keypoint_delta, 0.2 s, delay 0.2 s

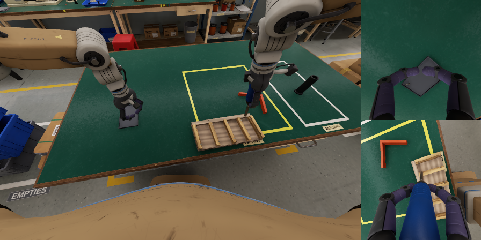R 269 344 315, 28 96 7, -16 11 -98, 24, tips 0 -20 146, 0 21 146. L -210 465 326, 5 100 0, -60 4 -80, 5, tips 0 11 130, 0 -11 131. Base. Head 0 57. Camera 534, 0 84 54, 100 0 0

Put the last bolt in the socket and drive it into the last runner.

R446492486470509479474503508t500527486i500461478 L471523569473499534500499509t500502500i500498500 B500500500
